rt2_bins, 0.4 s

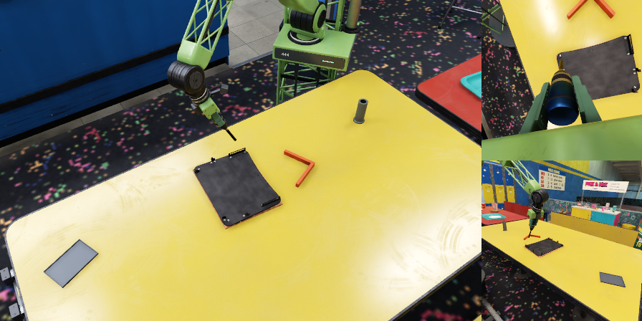R 840 -135 988, -28 28 -92, 70 72 1, 36. Base. Camera 1843 329 1971, -63 -25 -73, -33 94 -3

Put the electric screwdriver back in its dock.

0 128 128 128 128 128 128 191 70 174 128
